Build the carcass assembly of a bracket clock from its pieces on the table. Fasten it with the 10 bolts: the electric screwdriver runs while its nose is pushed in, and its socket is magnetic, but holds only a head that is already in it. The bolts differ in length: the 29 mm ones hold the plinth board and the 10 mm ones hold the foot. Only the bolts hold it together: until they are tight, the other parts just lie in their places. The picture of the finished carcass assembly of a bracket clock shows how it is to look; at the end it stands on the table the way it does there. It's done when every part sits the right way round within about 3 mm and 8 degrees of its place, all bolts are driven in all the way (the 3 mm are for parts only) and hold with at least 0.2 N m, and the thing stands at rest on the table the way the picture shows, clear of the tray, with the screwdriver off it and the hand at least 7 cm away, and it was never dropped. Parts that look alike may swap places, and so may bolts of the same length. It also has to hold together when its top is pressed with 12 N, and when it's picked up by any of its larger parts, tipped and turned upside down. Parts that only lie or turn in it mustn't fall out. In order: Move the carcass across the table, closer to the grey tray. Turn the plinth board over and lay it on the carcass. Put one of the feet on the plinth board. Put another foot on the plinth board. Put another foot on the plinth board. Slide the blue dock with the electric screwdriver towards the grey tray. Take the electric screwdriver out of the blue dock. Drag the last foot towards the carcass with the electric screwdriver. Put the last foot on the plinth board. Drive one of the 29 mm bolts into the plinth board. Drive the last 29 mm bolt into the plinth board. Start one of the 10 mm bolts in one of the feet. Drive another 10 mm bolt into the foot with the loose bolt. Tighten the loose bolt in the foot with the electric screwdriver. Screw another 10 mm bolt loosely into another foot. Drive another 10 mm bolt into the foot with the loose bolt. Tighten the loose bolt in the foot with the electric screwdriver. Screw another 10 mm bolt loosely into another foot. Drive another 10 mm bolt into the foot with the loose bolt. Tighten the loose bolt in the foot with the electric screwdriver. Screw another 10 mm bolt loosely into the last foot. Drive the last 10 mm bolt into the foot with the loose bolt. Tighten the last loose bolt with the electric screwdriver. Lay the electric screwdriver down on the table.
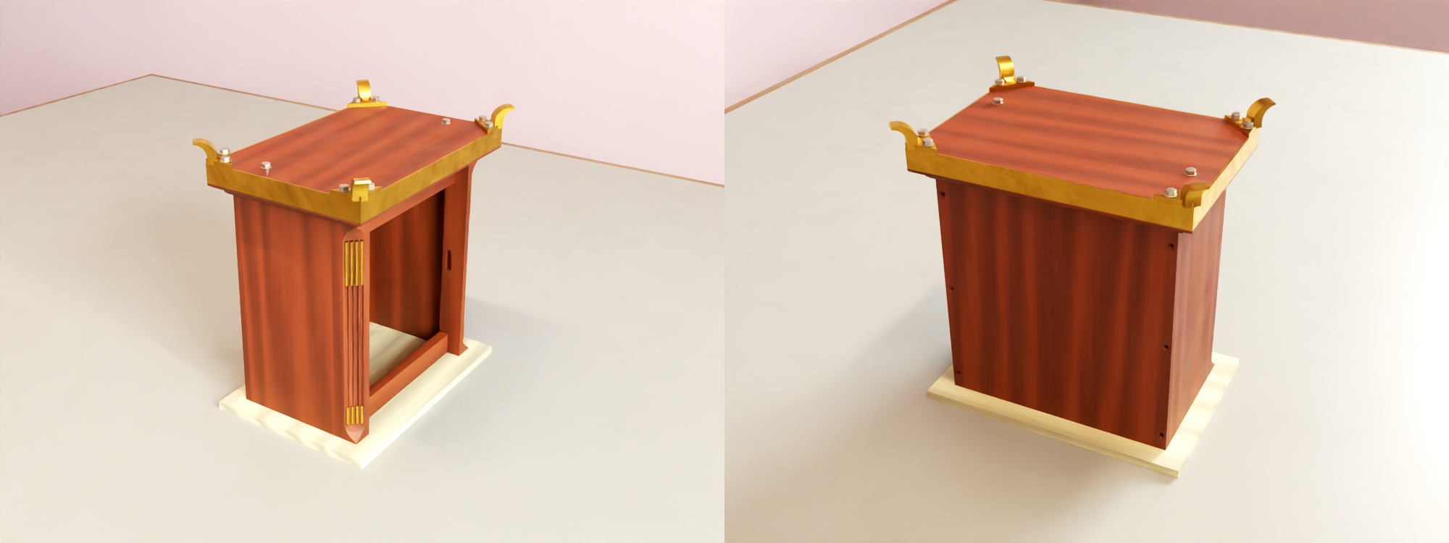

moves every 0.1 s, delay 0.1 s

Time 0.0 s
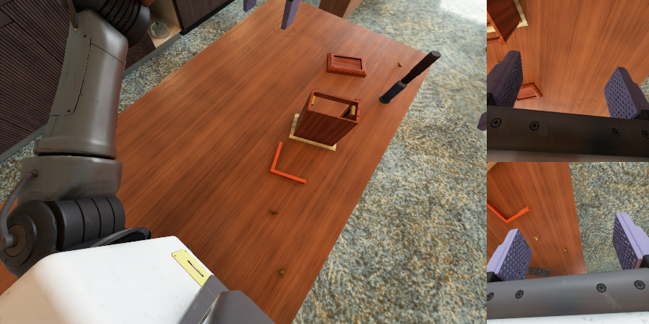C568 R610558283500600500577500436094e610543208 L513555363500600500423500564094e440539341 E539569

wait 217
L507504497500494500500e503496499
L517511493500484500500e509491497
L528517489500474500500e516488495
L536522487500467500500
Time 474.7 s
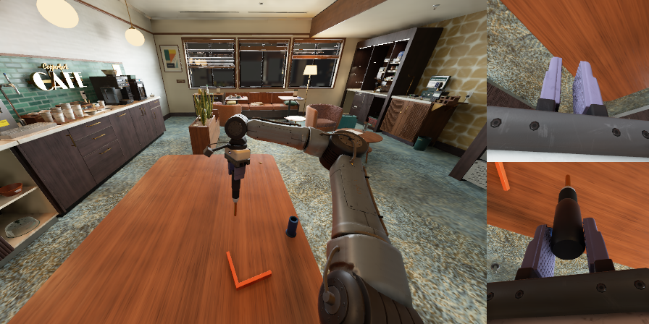C529 R492584377496599491449506586034e572550360 L357598188500600499570500428016e423554140 E426529

B510504501
B502501509
B499499524
B499499539
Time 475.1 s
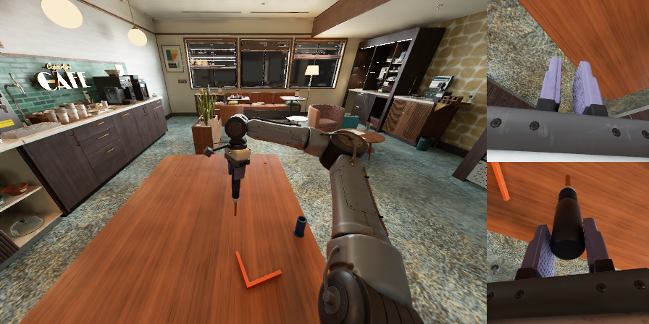C529 R492584377496600491449506586034e571550360 L357599188500600499570499428016e423554140 E426529

B500500544
B501501536
B501500518
hold
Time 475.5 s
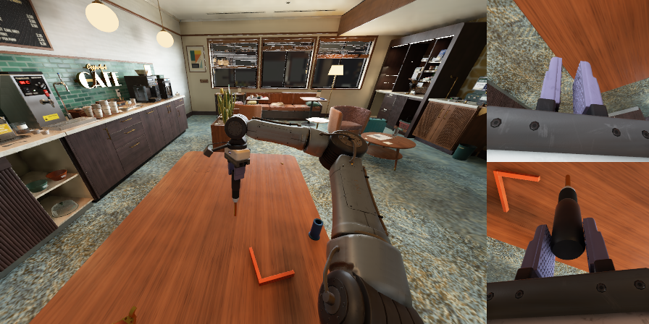C529 R492584377496599491449506586034e571550360 L357598188500600499570500428016e423554140 E426529

hold
hold
hold
hold
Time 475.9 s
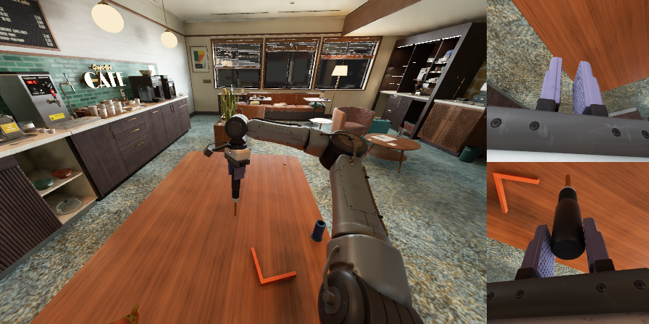C528 R492583377496600491449506586034e571550360 L357599188500600500570500428016e423554139 E426529

hold
hold
hold
R500499500
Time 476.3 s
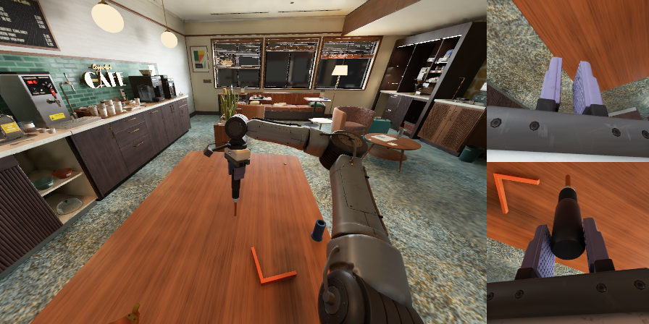C528 R492583377496600491449506586034e571550360 L357599188500600500570500428016e423554139 E426529

hold
hold
R500499500
hold
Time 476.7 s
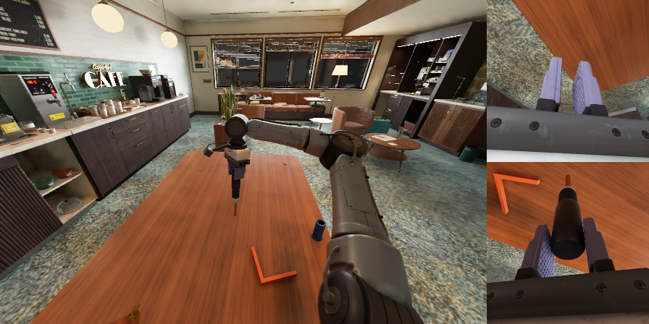C528 R492583377496600491449506586034e571550360 L357599188500600500570500428016e423554140 E426529

hold
hold
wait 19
R506499506502499499500
R518500515506497497500
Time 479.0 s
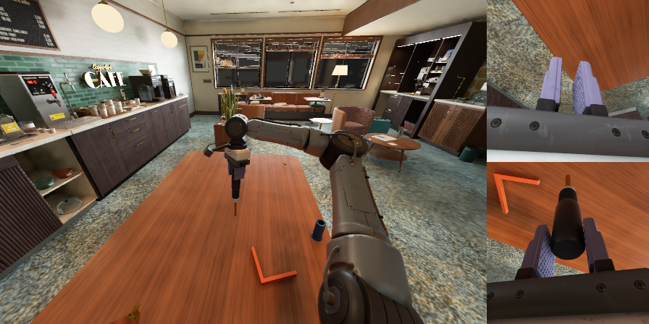C529 R492583377496600491449506586034e571550360 L357599188500600500570499428016e423554140 E426529

R529501524510496496500
R536501529512495495500
R538501531513495494500
R538500532513495493500
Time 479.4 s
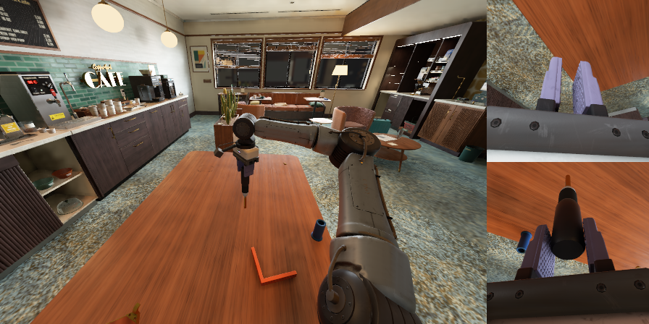C529 R503584386501600503444498583034e578546356 L357599188500600500570500428016e423554139 E426529

R538500532513495493500
R538500531513495493500
R538500531513495492500
R538500532512495492500
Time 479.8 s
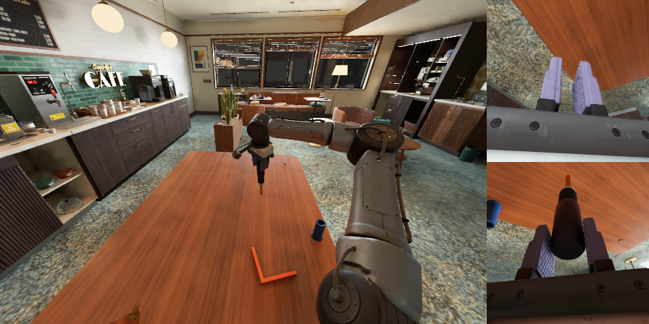C529 R519585399510597522438489577034e586541350 L357599188500600500570500428016e423554139 E426529

R537499532512495492500
R537498532513495492500
R537498532513495491500
R538499532512496491500
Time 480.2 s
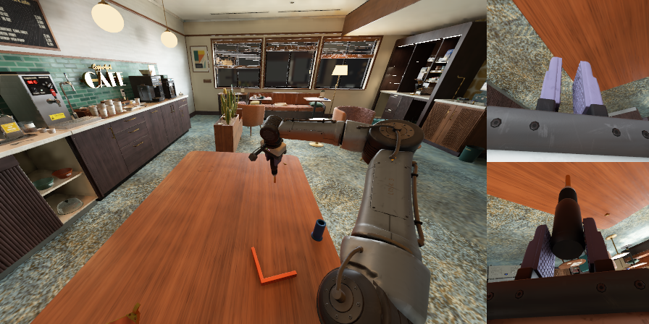C529 R535585412518590540431483570034e591538345 L357599188500600500570500428016e423554140 E426529

R538499532512496491500
R538498532513496491500
R537498531513496491500
R537498531512496491500
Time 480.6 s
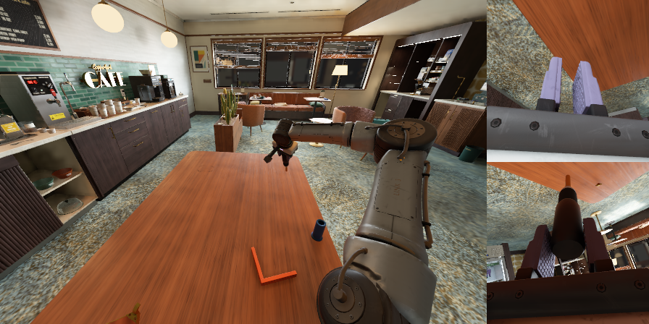C529 R551585426526578556424481562034e595537342 L357599188500600500570500428016e423554140 E426529

R537499531512496490500
R538499532512496490500
R538498531512497490500
R537498530512497489500
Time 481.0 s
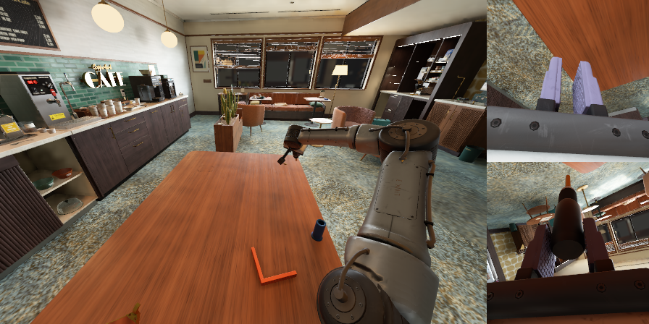C529 R567585439532564570418482554034e597538341 L357599188500600500570500428016e423554140 E426529

R536498530512497489500
R536498531512497489500
R537497531512498490500
R537497530512498489500
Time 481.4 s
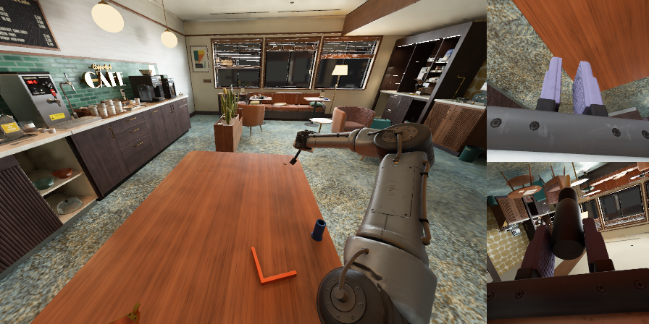C529 R583585452537546581413486548034e596540342 L357599188500600500570500428016e423554140 E426529

R536497530512498489500
R537497530512498489500
R537498529511499489500
R536498529511500489500
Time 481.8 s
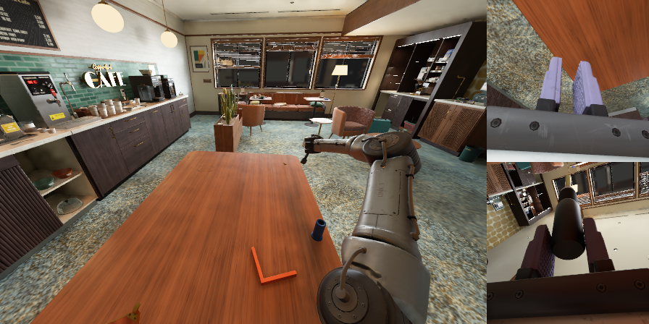C529 R598584464540526588410492543034e595548347 L357599188500600500570500428016e423554140 E426529

R532498526511500490500
R525498521509499492500
R516498513506499495500
hold
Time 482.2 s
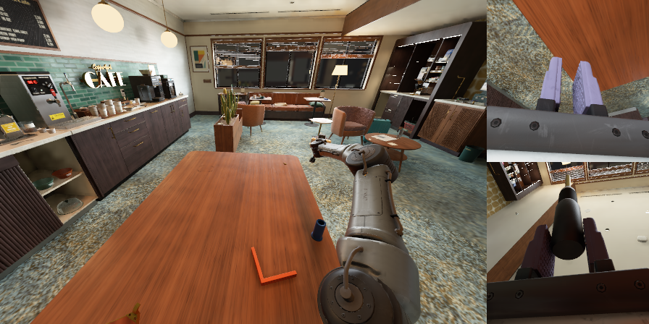C529 R612584475541509591409499542034e591560354 L357599188500600500570500428016e423554140 E426529

hold
hold
hold
R501498501501500499500
R501501501e501507500 L500503500
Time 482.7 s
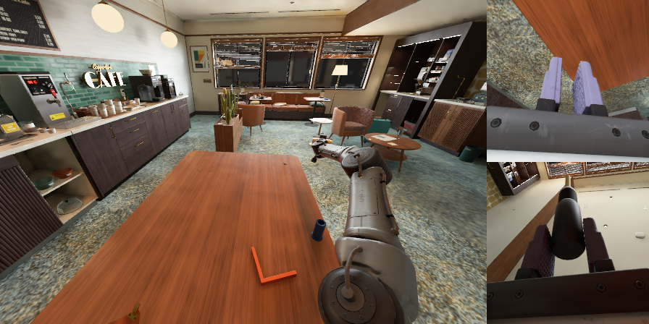C529 R614584476541506591409499542034e590562355 L357599188500600499570500428016e423554140 E426529

R500507501 L500508500
R500514500e501517500 L500515500e500515500
R500520500e501523500 L500521501e500521500
R499526501501500500500e500530500 L501528501e500528501
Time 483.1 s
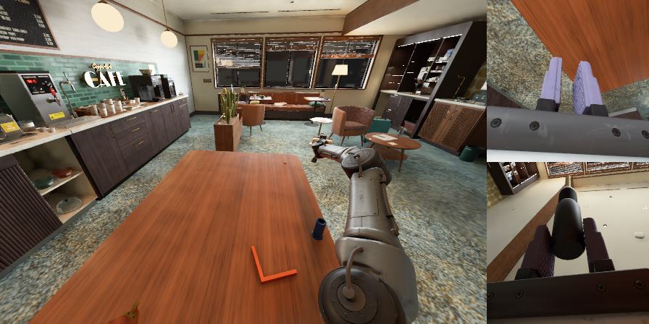C528 R614584476542506591409500542034e590563355 L357599188500600500570500428016e423554139 E426529

R500528501e499532500 L501530501e501530500
R500532500e499535500 L500533500e501534500
R500534500501500499500e499536500 L500535500e501536501
R500533500e498536500 L500534500e502535502
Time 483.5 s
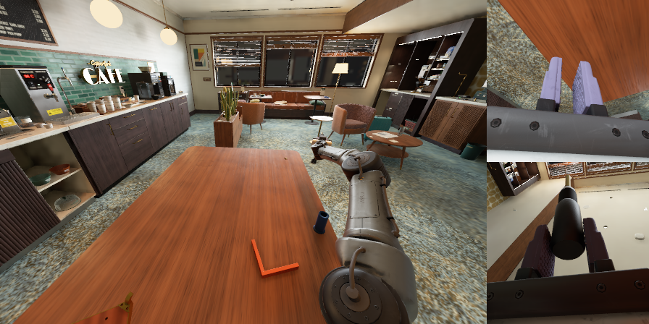C529 R614586476542506591409500542034e591565355 L357602188500600499570499428016e422557139 E426529

R500531500e497534499 L500532501e503533503
R500527500e497532499 L501529501e504530504
R500523500e496527499 L501524500e504526504
R501517500e496521499 L500518500e505520504
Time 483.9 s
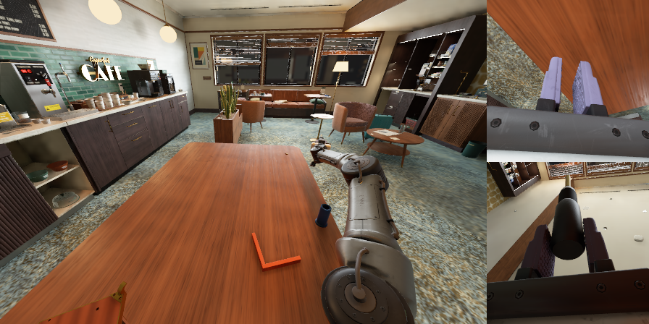C529 R614590476542505591409500542034e591569355 L357606188500600499570499428016e422560138 E426529

R500510500e496514499 L500511500e505513505
Le504506504
Re497503499
hold
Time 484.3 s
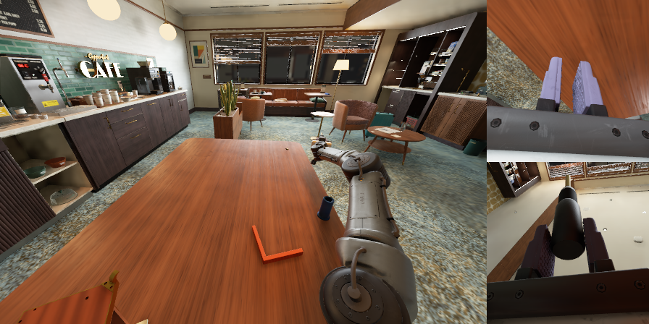C529 R614586476542505591409500542034e591565355 L357601188500600499570499428016e422556139 E426529

L500500501
hold
hold
hold
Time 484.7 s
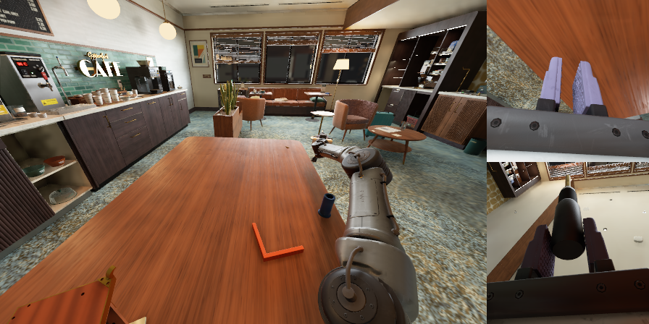C529 R614583476542505591409500542034e590562355 L357598188500600500570500428016e423554139 E426529

hold
hold
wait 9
Re495494502
Re490489503
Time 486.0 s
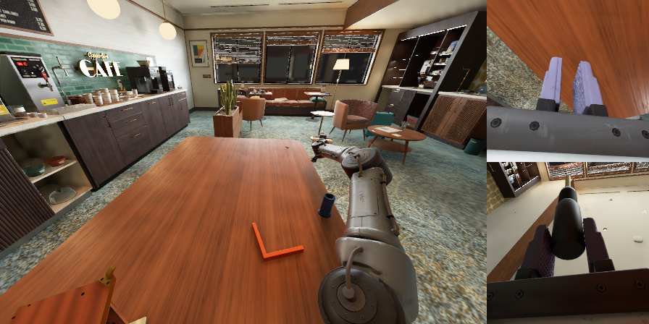C529 R614583476542505591409500542034e590562355 L357598188500600499570499428016e423554139 E426529

Re489489504
R500499501e490492504
Re489492504
Re489493504
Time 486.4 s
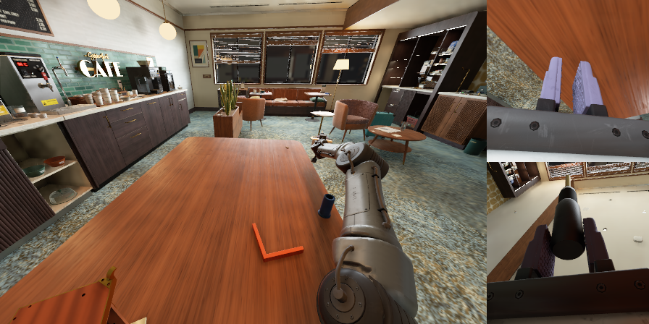C529 R614584476542505591409500542034e586558356 L357599188500600499570500428016e423555139 E426529

Re489494504
Re488494504
Re488495504
Re488496504
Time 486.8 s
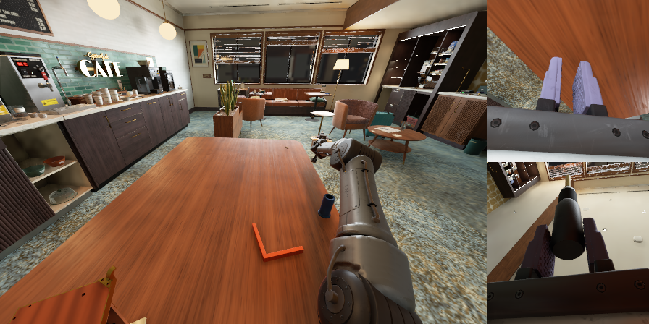C529 R613584476541505591409500542034e581555358 L357599188500600499570499428016e422555139 E426529

hold
hold
hold
hold
hold
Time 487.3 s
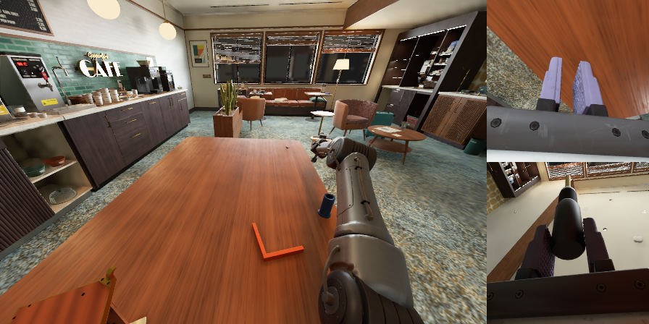C529 R613583476542505591409500542034e578554359 L357599188500600499570500428016e423555139 E426529

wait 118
B502501500
B510502500
B519503500
B522504500
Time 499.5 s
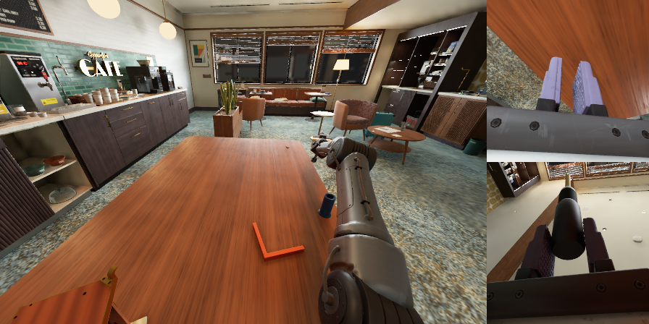C529 R614583476542505591409500542034e578554359 L357599188501600499570499428016e423554139 E426529

B515503500
hold
hold
hold
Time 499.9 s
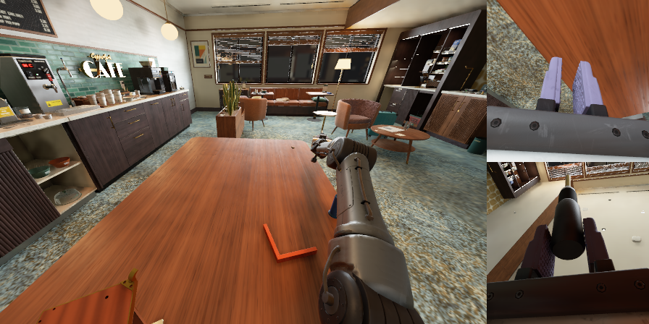C529 R613584476542505591409500542034e578554359 L357598188500600499570500428016e423555140 E426529

hold
hold
hold
hold
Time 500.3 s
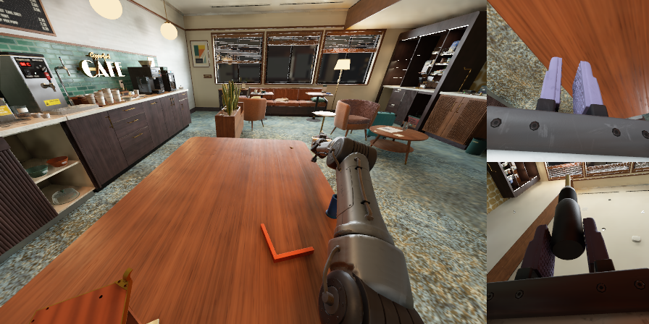C528 R613583476542505591409500542034e578554359 L357598188500600500570500428016e423555139 E426529

hold
hold
hold
hold
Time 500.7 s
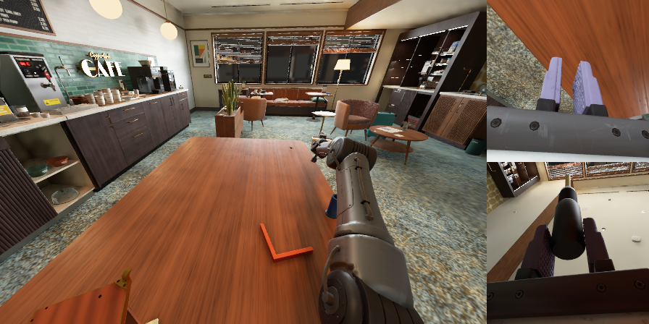C529 R614583476542505591409500542034e578554359 L357599188500600500570499428016e422555139 E426529

hold
hold
hold
hold
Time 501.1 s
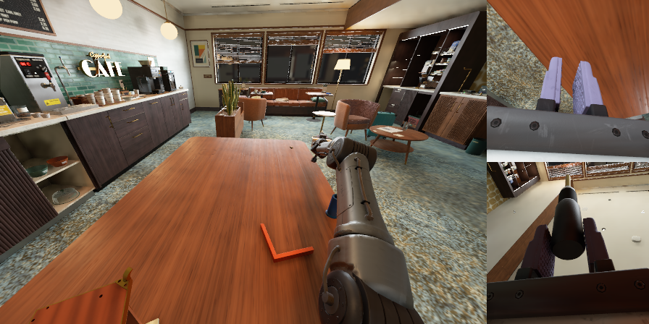C529 R614583476542505591409500542034e578554359 L357599188500600499570499428016e422555139 E426529

hold
hold
hold
hold
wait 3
